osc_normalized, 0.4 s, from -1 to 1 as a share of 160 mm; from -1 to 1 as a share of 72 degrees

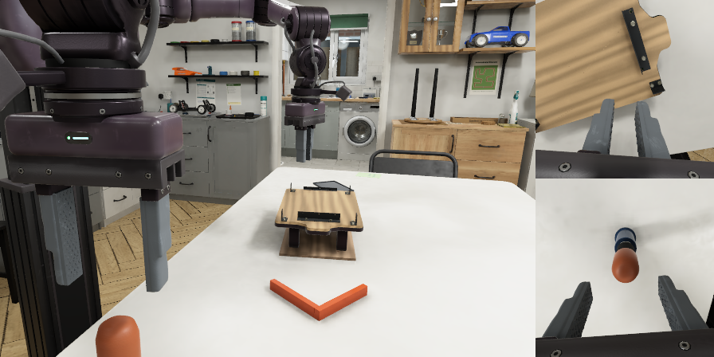R 610 -324 251, 0 -1 -100, -91 -42 0, 62. L 466 290 227, -1 0 -100, -1 -100 0, 20. Base. Camera 860 -492 395, -52 82 -25, 85 53 1

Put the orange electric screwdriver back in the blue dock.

[0.000, -0.001, 0.030, 0.000, 0.000, 0.000, -0.14, 0.000, 0.000, 0.000, 0.000, 0.000, 0.000, 0.64, 0.000, 0.000, 0.000]
